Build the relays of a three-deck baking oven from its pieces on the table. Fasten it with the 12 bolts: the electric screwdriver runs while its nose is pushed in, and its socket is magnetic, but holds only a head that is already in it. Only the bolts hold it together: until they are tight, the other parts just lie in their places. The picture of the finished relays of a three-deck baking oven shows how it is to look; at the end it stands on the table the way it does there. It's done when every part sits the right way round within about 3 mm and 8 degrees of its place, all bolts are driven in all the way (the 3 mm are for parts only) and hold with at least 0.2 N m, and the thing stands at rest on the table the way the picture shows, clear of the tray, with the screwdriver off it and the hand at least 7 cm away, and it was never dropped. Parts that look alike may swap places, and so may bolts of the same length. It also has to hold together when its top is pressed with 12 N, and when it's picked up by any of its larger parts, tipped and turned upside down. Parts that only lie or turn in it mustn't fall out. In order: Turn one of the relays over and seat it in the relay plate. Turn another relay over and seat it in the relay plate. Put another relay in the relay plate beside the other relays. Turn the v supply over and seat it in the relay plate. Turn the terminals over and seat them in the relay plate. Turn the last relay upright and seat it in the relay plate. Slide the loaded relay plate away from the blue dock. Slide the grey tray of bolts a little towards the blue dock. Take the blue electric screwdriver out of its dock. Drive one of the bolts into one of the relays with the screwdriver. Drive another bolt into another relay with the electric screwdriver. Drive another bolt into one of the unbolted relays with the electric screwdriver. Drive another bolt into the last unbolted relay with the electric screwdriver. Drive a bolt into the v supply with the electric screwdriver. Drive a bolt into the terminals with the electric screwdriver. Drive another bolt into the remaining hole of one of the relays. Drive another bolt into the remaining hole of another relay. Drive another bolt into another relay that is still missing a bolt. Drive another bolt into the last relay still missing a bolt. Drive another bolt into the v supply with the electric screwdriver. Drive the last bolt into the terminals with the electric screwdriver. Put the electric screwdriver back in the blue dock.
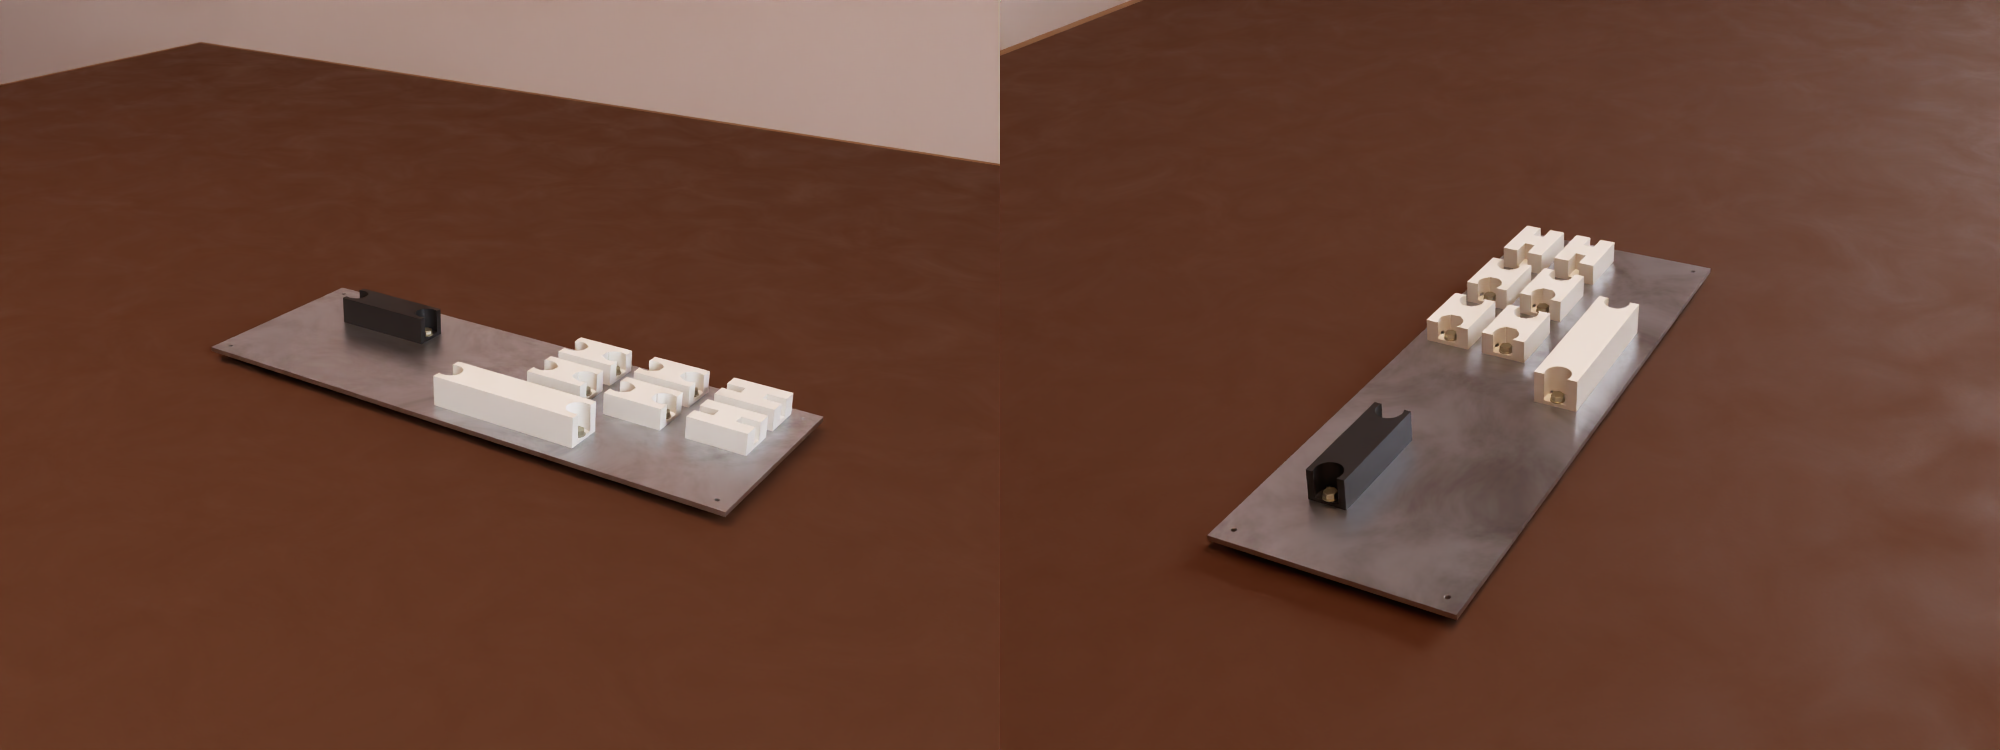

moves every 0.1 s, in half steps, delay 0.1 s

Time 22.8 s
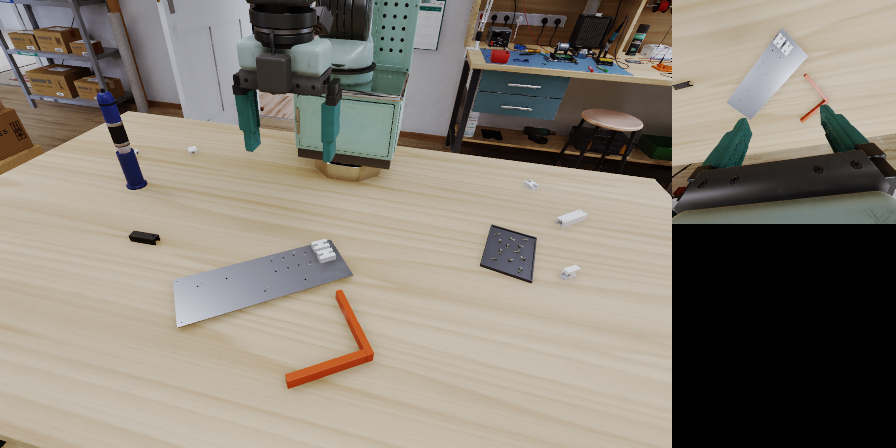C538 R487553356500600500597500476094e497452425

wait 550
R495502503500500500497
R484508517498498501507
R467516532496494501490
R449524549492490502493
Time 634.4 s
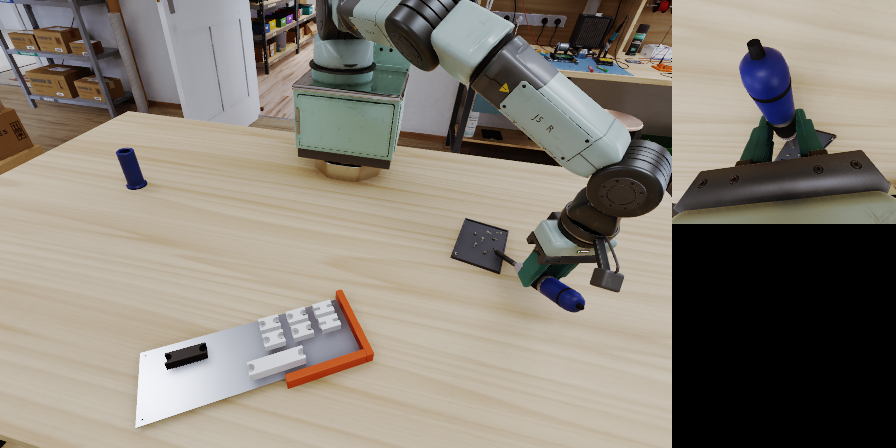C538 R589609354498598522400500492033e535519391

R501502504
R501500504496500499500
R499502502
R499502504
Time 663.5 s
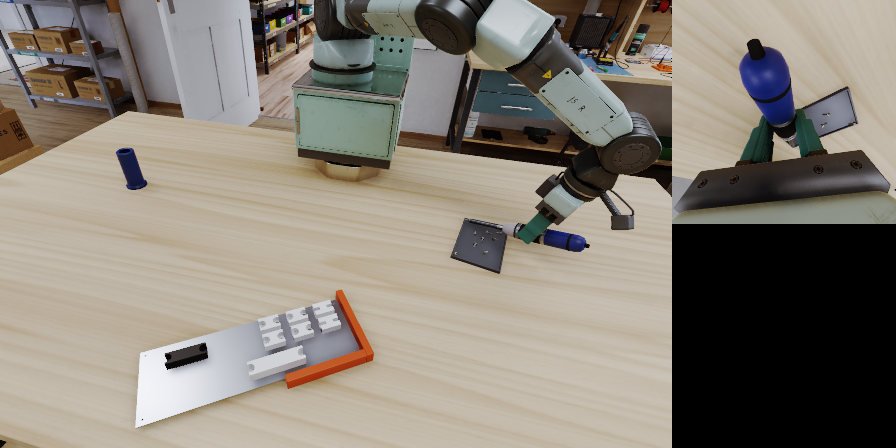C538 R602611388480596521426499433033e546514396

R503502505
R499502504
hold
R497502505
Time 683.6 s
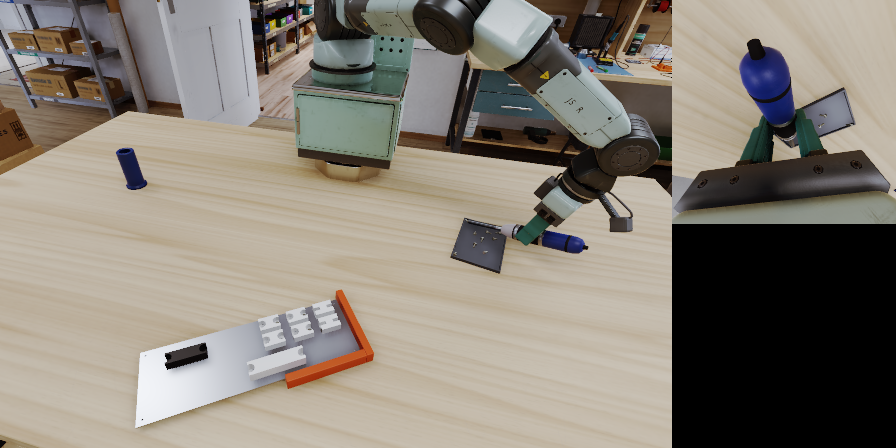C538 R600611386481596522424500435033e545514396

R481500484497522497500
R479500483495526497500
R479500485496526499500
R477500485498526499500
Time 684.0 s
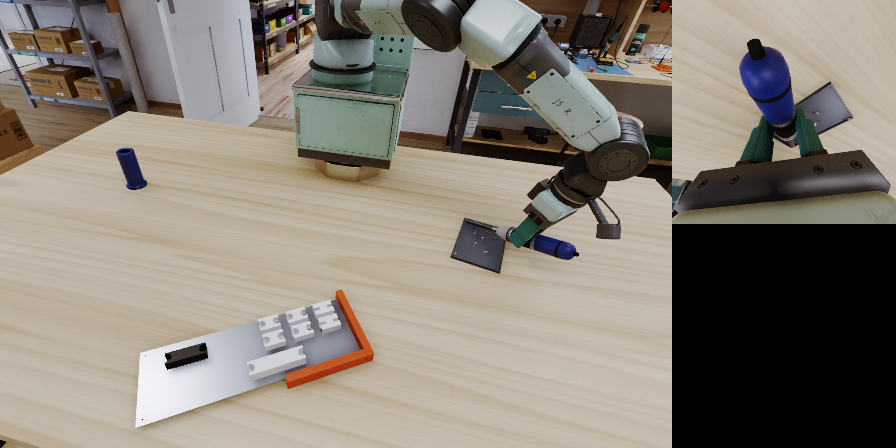C538 R596611384485596525414500449033e540512394

R476500488498524499500e466494488
R474500488498526499500
R477500492498522499500
R480500493498520499500
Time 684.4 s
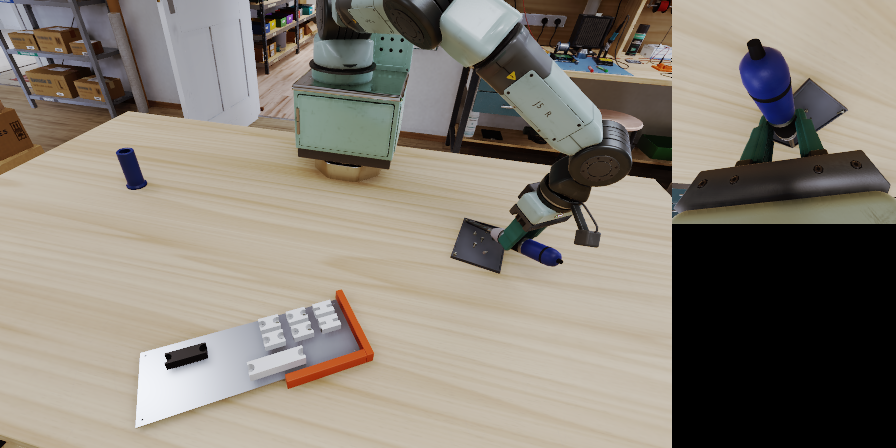C538 R590611381490596527406500466033e533511392

R484502496498512501500
R493502498496504501500
R491500498496504499500
R487502497496508499500
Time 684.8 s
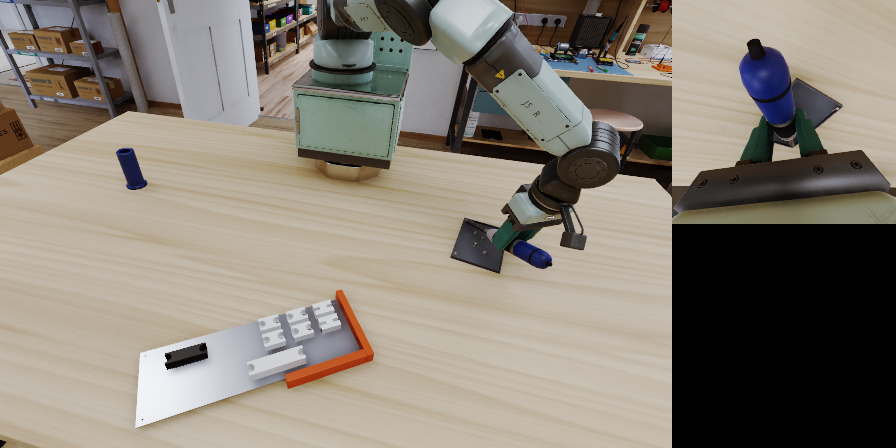C538 R588611380492596528403500474033e530510391

R480502495498516501500
R476502494498522499500
R472502495496524499500
R470502496496524501500
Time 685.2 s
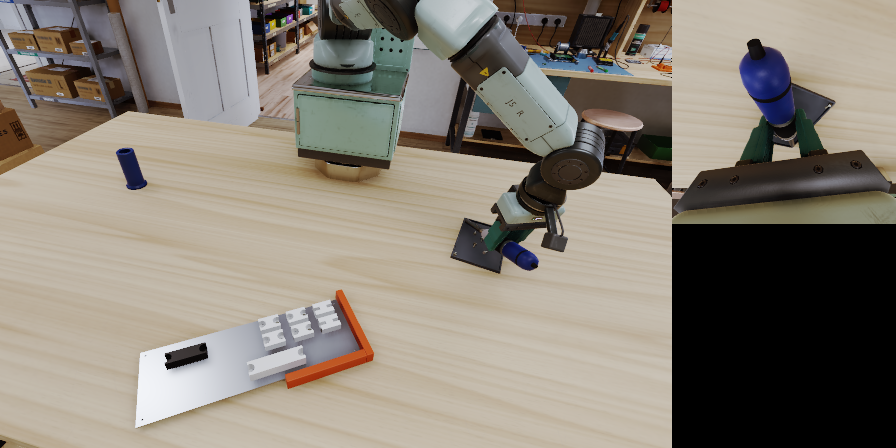C538 R583611380497596529401500487033e525508391

R470502496496526501500
R470502498496524501500
R475502498496518501500
R481502499496514501500
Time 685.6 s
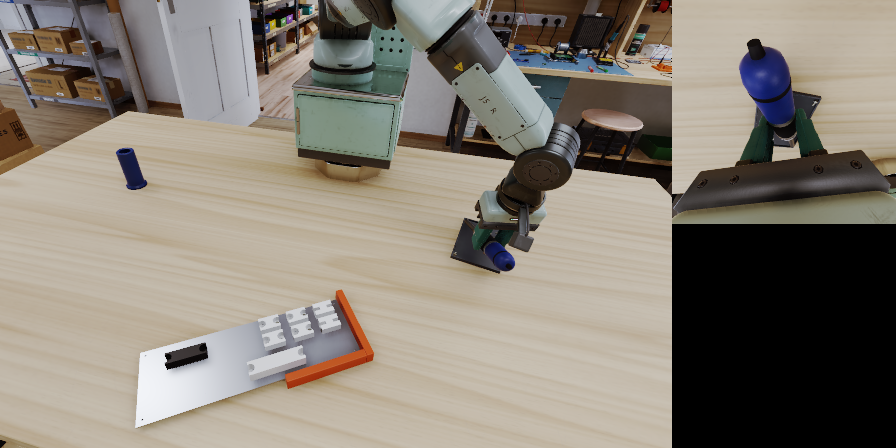C538 R577611379503596529400501507033e518505390

hold
R496502501495500503500
R499502502
hold
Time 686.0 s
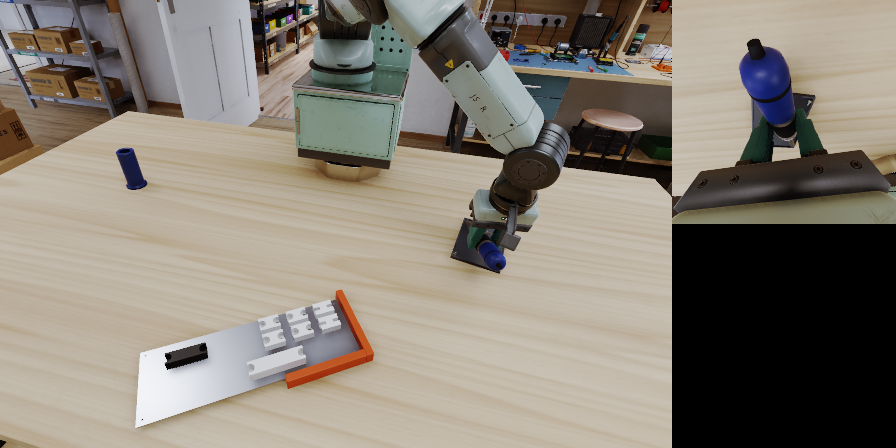C538 R575611379504596529401500512033e516504390

R501502504
hold
R500502506
R500502508
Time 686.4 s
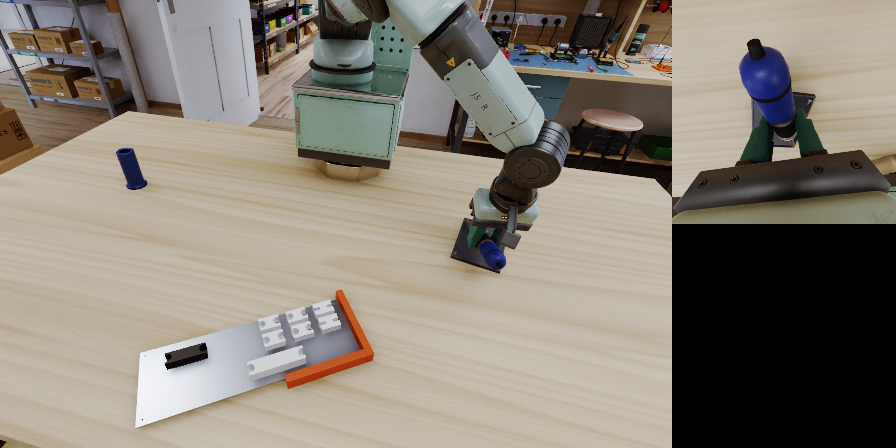C538 R575611380504596528401500512033e516503390

R502502508
R503504510
hold
hold
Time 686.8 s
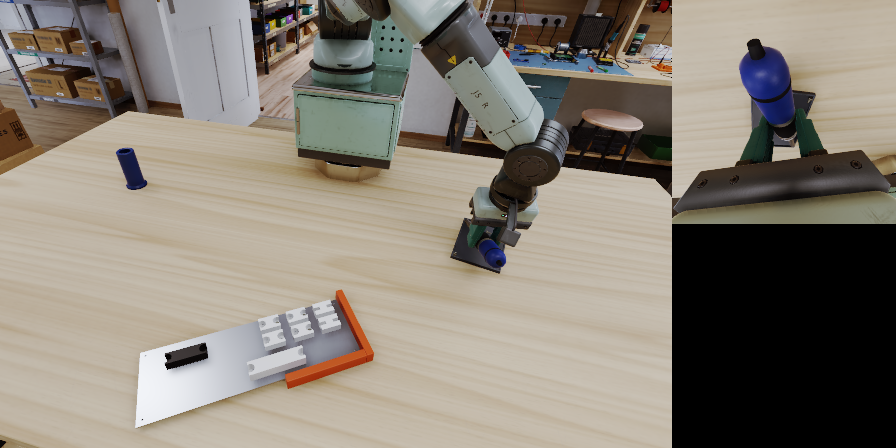C538 R576611380504596528401500512033e516502390

hold
R500504508
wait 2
R501498502
R500490494
R501474496490498503500
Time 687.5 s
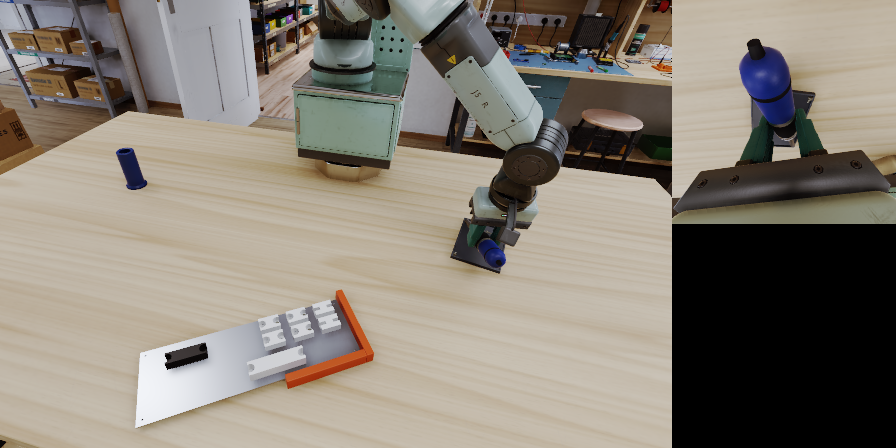C538 R576611380504596527401500512033e516502391

R501460502480498503500
R503454510472500503500
R502454514468500504500
R503456518466500505500
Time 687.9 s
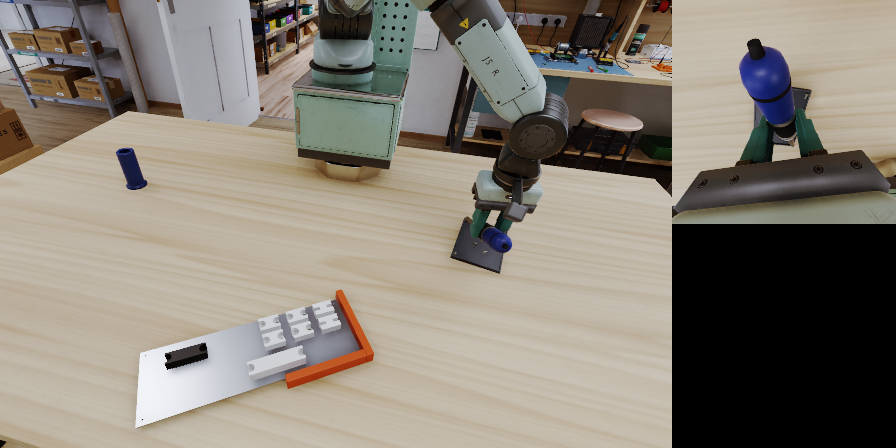C538 R575604381501599514401500512033e519490395

R504458522464500504500
R503460526464500504500
R503462528464500505500
R503466528464500505500
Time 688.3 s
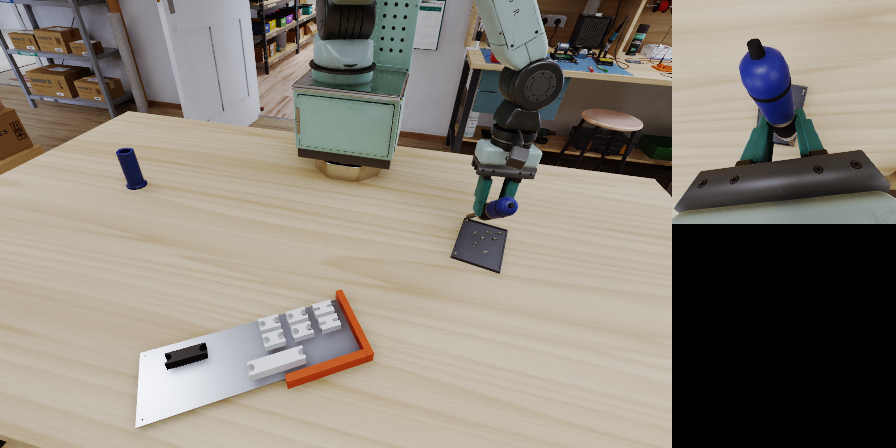C538 R576595385499599487401500512033e531471409

R504468532464500505500
R502470532466500505500
R503472534464500505500
R505476534464502504500
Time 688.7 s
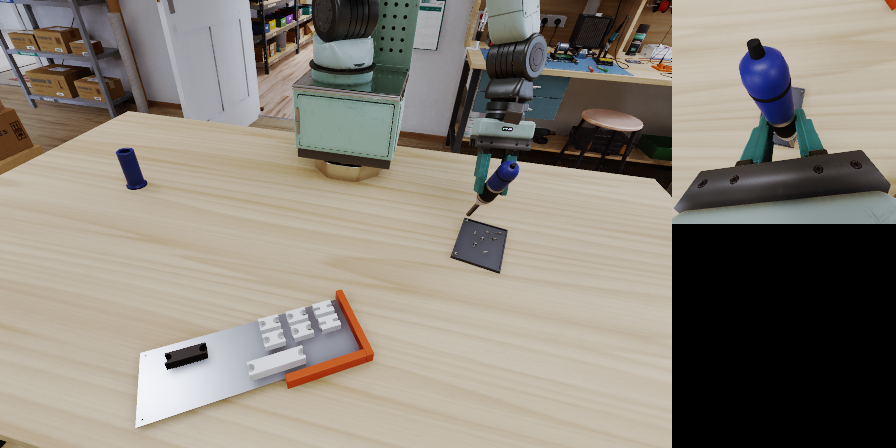C538 R577588392495592461401500511033e546461428

R505478536464502504500
R504480536464500504500
R504484538464500504500
R506486538466500505500
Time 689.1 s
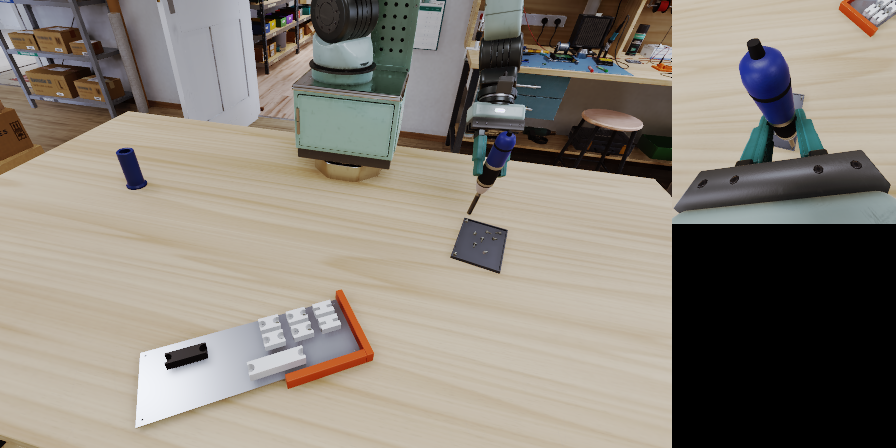C538 R578583399493578437401500511033e556460438

R505490536468500504500
R503492528474500503500
R501494518482500503500
R500498508490500503500
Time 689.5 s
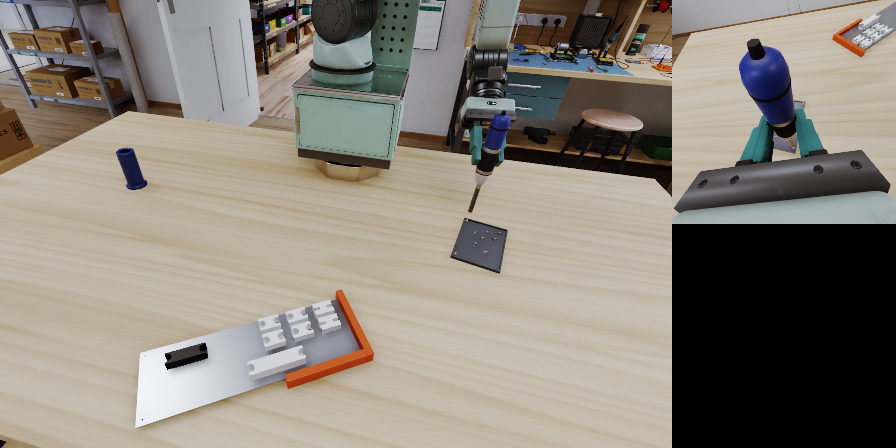C538 R579581407492560421401501511033e567466445

hold
hold
R500498500
hold
hold
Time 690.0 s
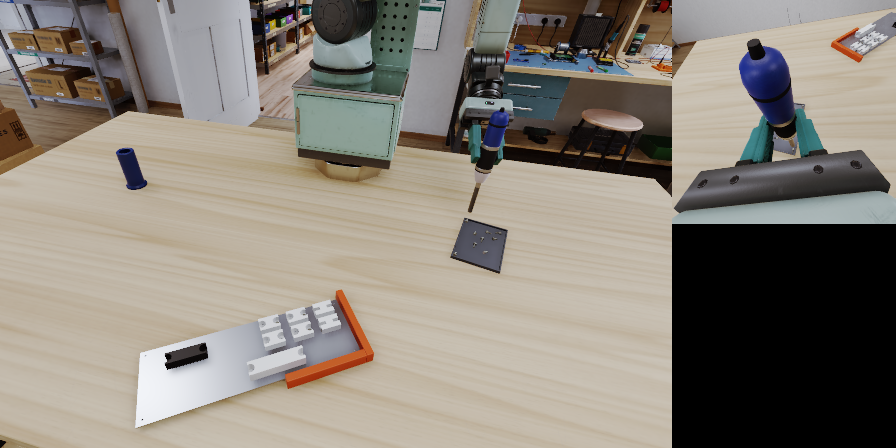C538 R579581408491557418401500511033e569468447

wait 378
R501498498498504499500
R508500490500510500500
R515500477500518500500
R524498467500526500500
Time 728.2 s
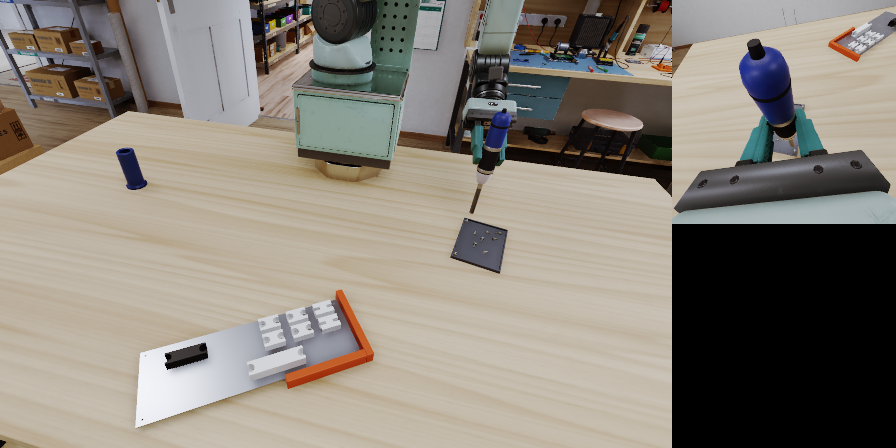C538 R580581406487557419401500516033e569468446

R529498461500532500500
R529500461498534501500
R526500464498534499500
R519500470499534498500
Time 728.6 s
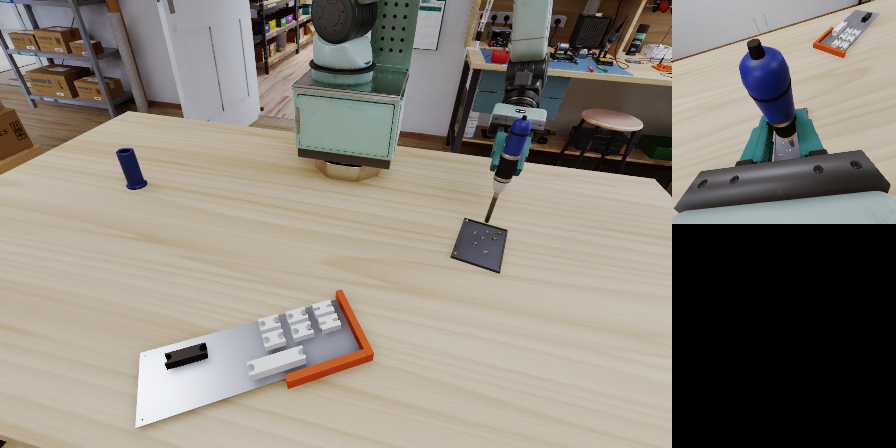C538 R586581398467557424408500540033e571472442

R511500478500532500500
R503500487500532500500
R496500493500534500500
R488498501498534501500
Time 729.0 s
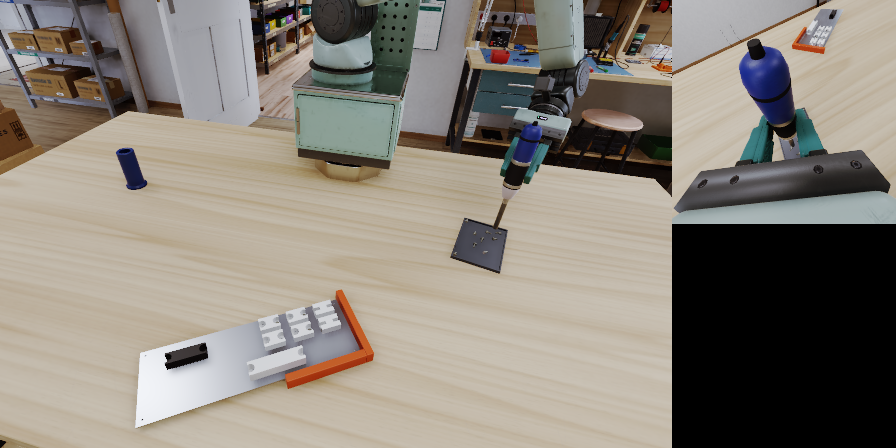C538 R587581394449557436422501562033e573478438

R482500509498534501500
R480500511500534500500
R478504512500532500500
R484514509500524500500
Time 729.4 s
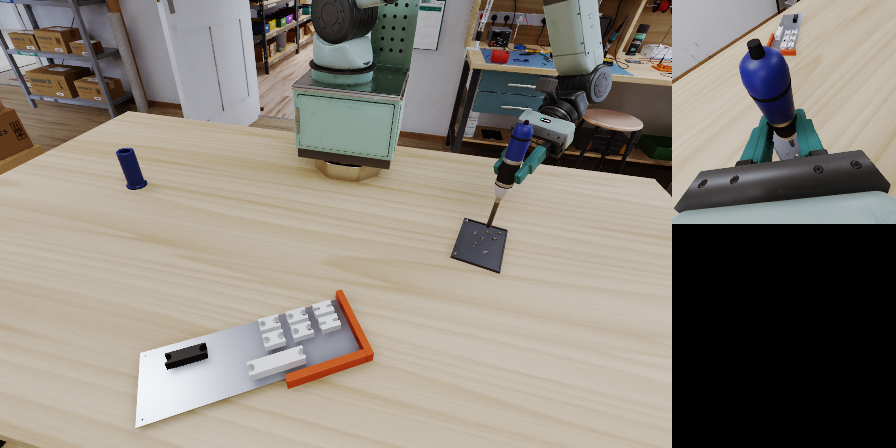C538 R584582396435557451440501580033e574482435

R489518507498516501500
R495512503501508502500
hold
R500498500500500500500
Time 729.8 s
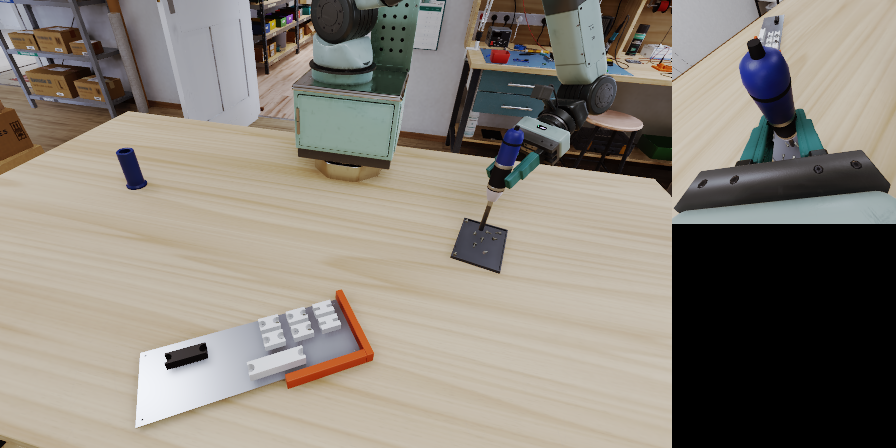C538 R582585397429557458449500586033e575486433

hold
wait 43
R500502500
R501512498
R501518498
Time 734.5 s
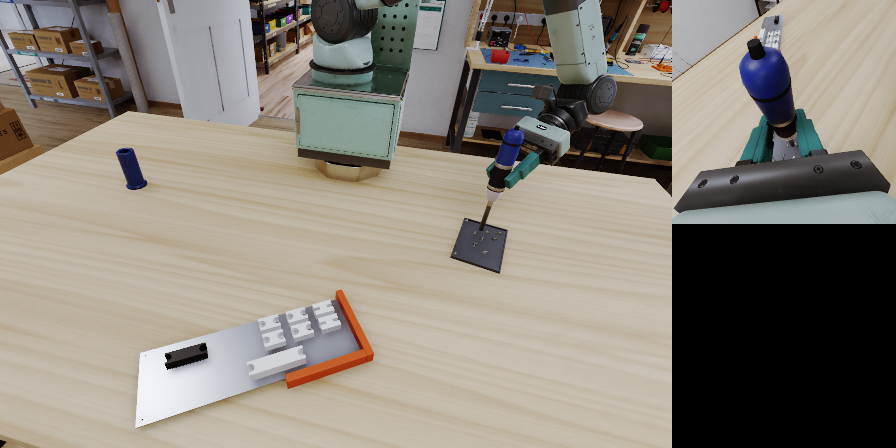C538 R582585397430557458449500586033e575486432

R500516500
R499510502
R494504502
R490500503
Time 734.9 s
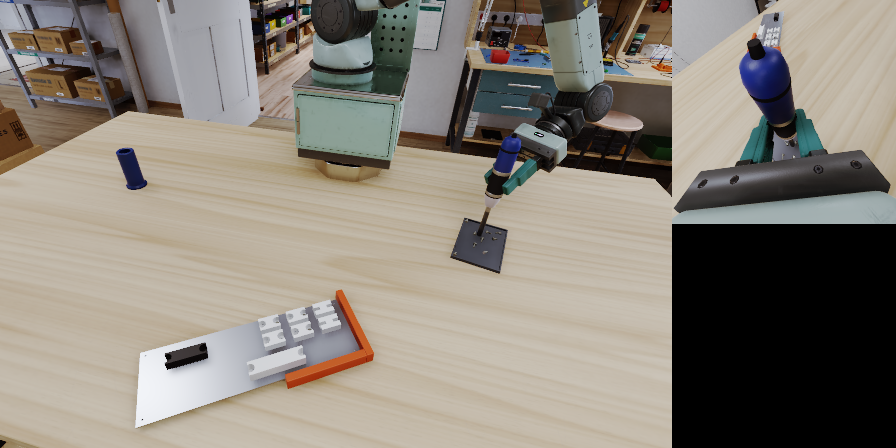C538 R581588397430557458449501586033e576489432

R490498503
R490498503
R491498505
R491498506
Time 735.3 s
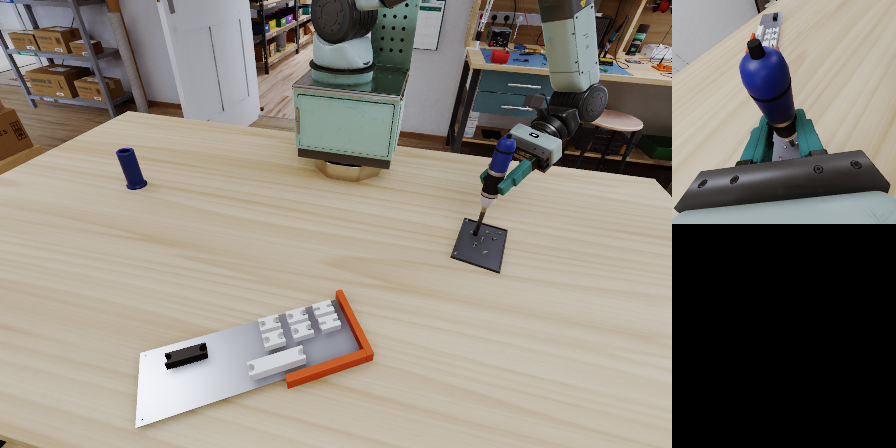C538 R579589397430557458449500586033e575488432

hold
hold
R500498500
hold
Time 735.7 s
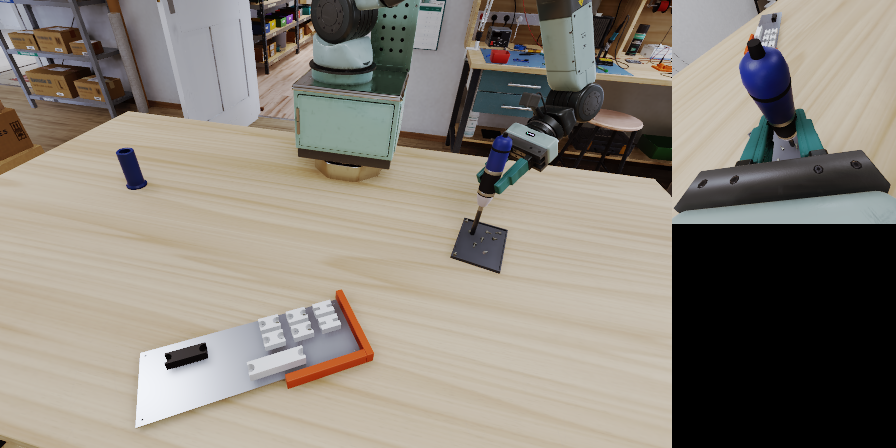C538 R578589398430557458449501586033e575487432

hold
hold
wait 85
R500484500
R500464500
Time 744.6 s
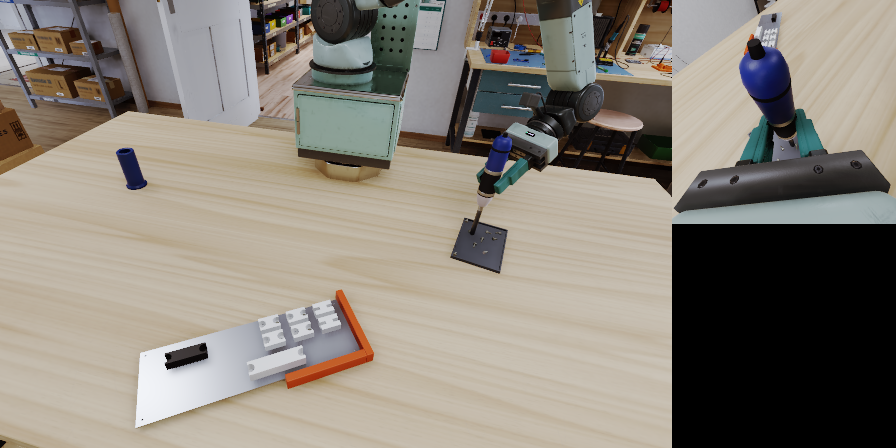C538 R578589398430557458449500586033e575487432

R489460490507500494500
R472472474517500485500
R460486465521500478500
R458500466524498475500
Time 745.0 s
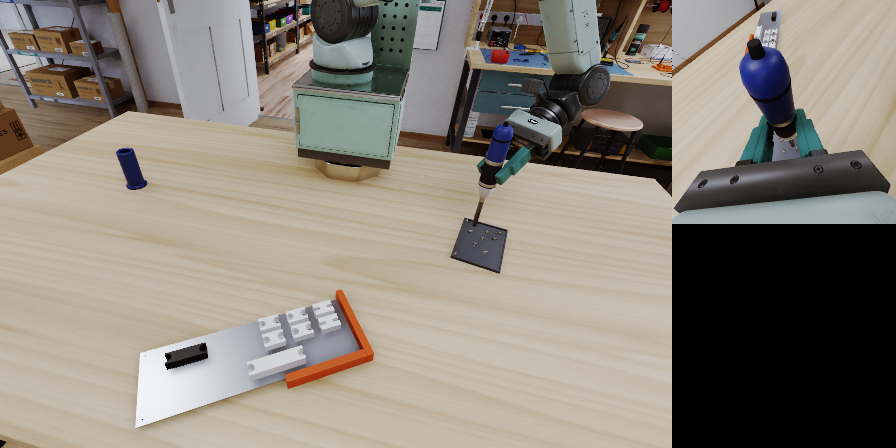C538 R575582396433564461449498586033e568478430

R459508470524496473500
R460510473521496472500
R463514479521498470500
R464516483520498468500
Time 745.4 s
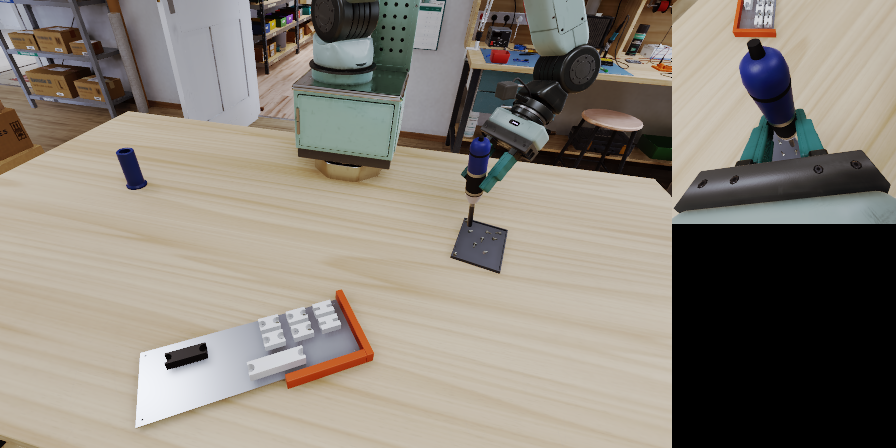C538 R566584389449582473446494584033e552469423

R465520486518498466500
R471522491514498467500
R474522495512498466500
R474524497512498466500
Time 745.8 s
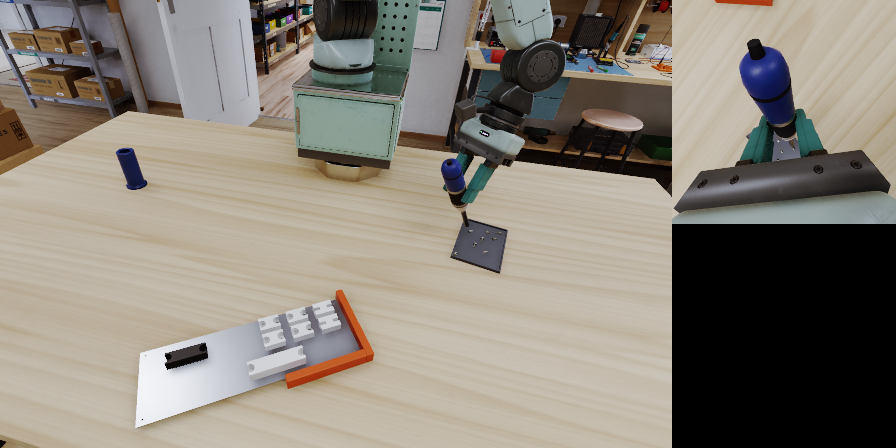C538 R559588386469593483443496582033e536465417

R479526497509498464500
R481528499507498463500
R484528502503500464500
R484530502501500465500
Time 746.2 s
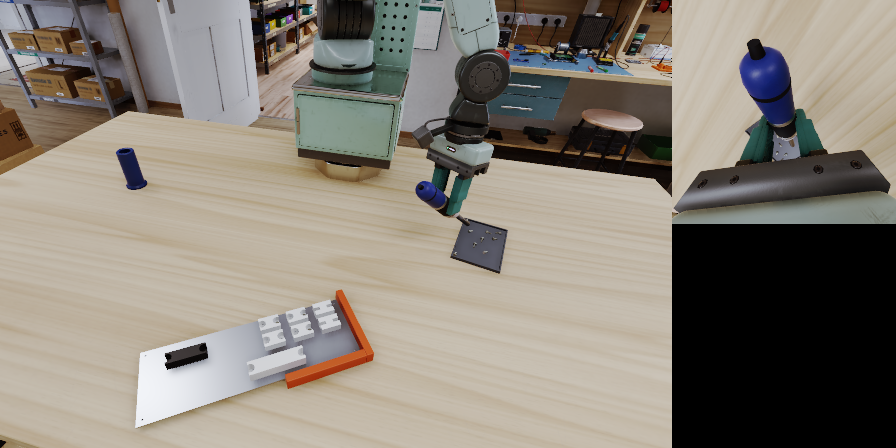C538 R554595385499600491442506581033e521465412

R484530502500500463500
R486530502498502463500
R490532501496502470500
R492536502496502478500
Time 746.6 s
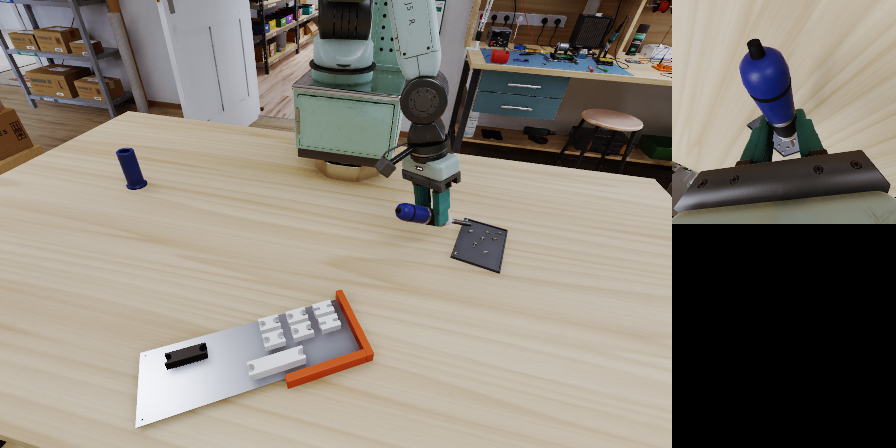C538 R551602385526596491447522582033e510469407

R496526501499502488500
R498512501
hold
hold
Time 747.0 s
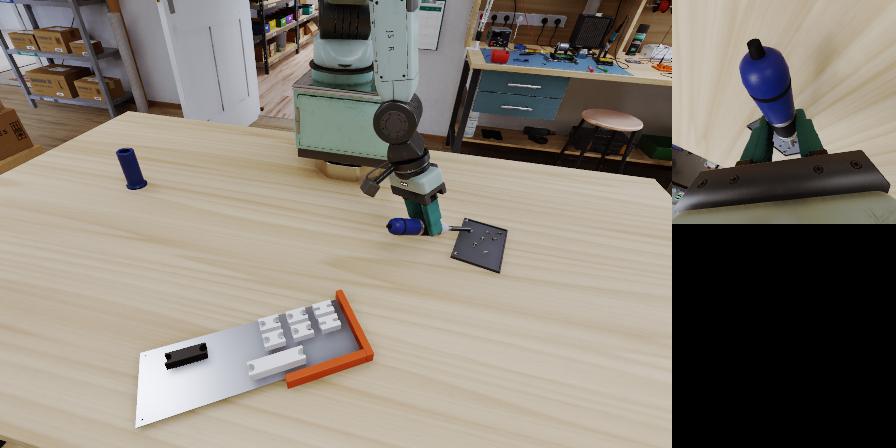C538 R550607385537592489450529582033e513474404

hold
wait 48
R499500498500496500500
R501504496500490500500
R503508495499490498500
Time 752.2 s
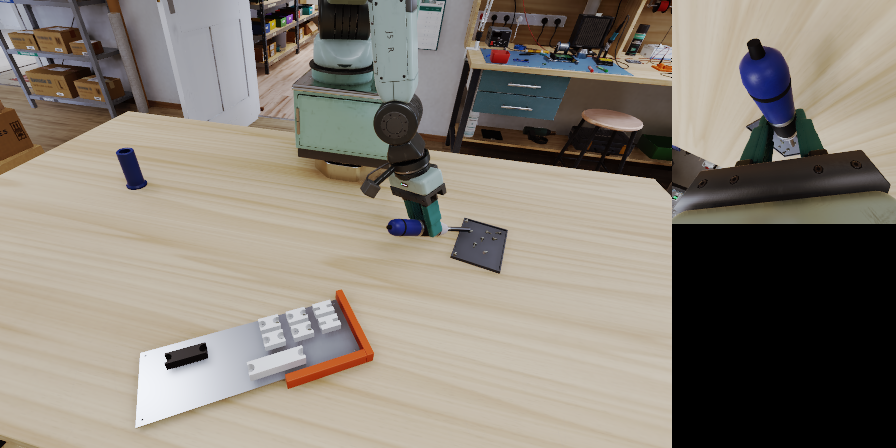C538 R550608385536593490448529581033e512474403

R501510498
R504508501
R504508501
R502506501
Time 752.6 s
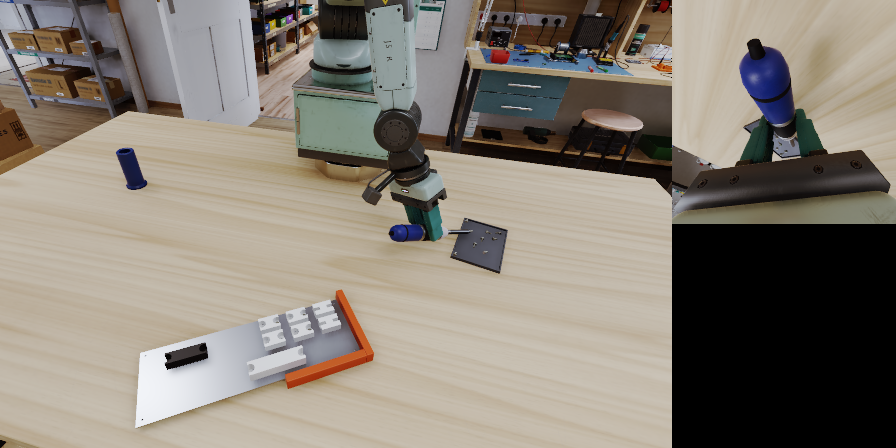C538 R551610385538592492446529579033e510477401

R502502501
R502500501499500502500
R502500501
R502500501
